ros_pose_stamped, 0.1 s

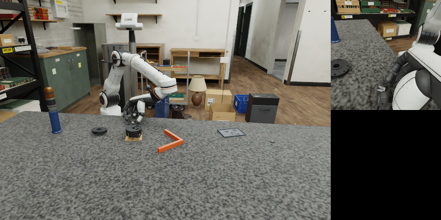R 457 253 8, 37 -36 -86, -63 -78 5, 12, tips 24 43 155, 25 90 157, 9 62 106, -14 57 93, -31 56 85. Base. Camera 1463 557 487, -93 -10 -36, -11 99 1
pose: {position: {x: 0.4570, y: 0.2533, z: 0.0084}, orientation: {x: 0.910, y: -0.316, z: 0.243, w: 0.111}}
gripper: {position: 0.0117}
thumb: {thumb_x: 0.0242, thumb_y: 0.0430, thumb_z: 0.1549}
index: {index_x: 0.0250, index_y: 0.0900, index_z: 0.1567}
middle: {middle_x: 0.0092, middle_y: 0.0621, middle_z: 0.1056}
ring: {ring_x: -0.0140, ring_y: 0.0573, ring_z: 0.0935}
little: {little_x: -0.0305, little_y: 0.0557, little_z: 0.0846}
base: {forward: 0.0000, left: 0.0000, turn_left: 0.000}

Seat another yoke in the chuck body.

pose: {position: {x: 0.4600, y: 0.2510, z: 0.0050}, orientation: {x: 0.911, y: -0.312, z: 0.244, w: 0.111}}
gripper: {position: 0.0118}
thumb: {thumb_x: 0.0243, thumb_y: 0.0428, thumb_z: 0.1549}
index: {index_x: 0.0252, index_y: 0.0892, index_z: 0.1565}
middle: {middle_x: 0.0091, middle_y: 0.0623, middle_z: 0.1053}
ring: {ring_x: -0.0141, ring_y: 0.0577, ring_z: 0.0931}
little: {little_x: -0.0304, little_y: 0.0558, little_z: 0.0838}
base: {forward: 0.0000, left: -0.0003, turn_left: 0.000}
